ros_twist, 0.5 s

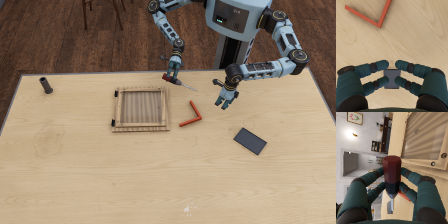R 503 -118 892, 90 37 -22, -12 -28 -95, 25, tips 19 -20 131, 19 21 130, -19 21 130, -19 -20 131. L 517 218 921, 1 -1 -100, -100 9 -1, 10, tips 19 13 109, 19 -13 109, -19 -13 109, -19 13 109. Base. Camera 1363 443 1995, -49 -33 -81, -57 82 1

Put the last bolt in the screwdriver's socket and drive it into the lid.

right_twist: {linear: {x: 0.010, y: -0.025, z: 0.035}, angular: {x: -0.27, y: -0.46, z: 0.48}}
right_gripper: {position: 0.010}
right_thumb: {thumb_x: 0.000, thumb_y: 0.000, thumb_z: 0.000}
right_index: {index_x: 0.000, index_y: 0.000, index_z: 0.000}
right_middle: {middle_x: 0.000, middle_y: 0.000, middle_z: 0.000}
right_ring: {ring_x: 0.000, ring_y: 0.000, ring_z: 0.000}
left_twist: {linear: {x: -0.001, y: 0.010, z: 0.007}, angular: {x: 0.00, y: 0.00, z: 0.00}}
left_gripper: {position: 0.010}
left_thumb: {thumb_x: 0.000, thumb_y: 0.000, thumb_z: 0.000}
left_index: {index_x: 0.000, index_y: 0.000, index_z: 0.000}
left_middle: {middle_x: 0.000, middle_y: 0.000, middle_z: 0.000}
left_ring: {ring_x: 0.000, ring_y: 0.000, ring_z: 0.000}
cmd_vel: {linear: {x: 0.000, y: 0.000}, angular: {z: 0.000}}
